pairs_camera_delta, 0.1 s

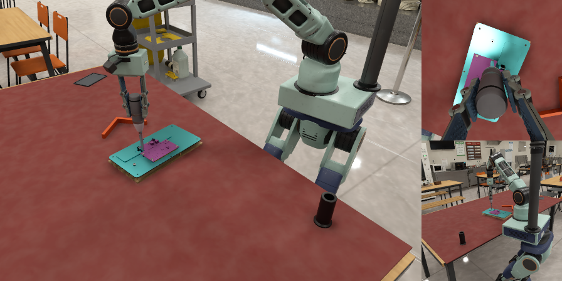R -227 -95 984, 1 83 55, -99 -7 13, 36. Base. Camera 671, -1 -83 -56

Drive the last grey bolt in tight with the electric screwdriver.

position x=+0 y=-1 z=-1 grip=-16 | base forward=+0 left=+0 turn_left=+0.0
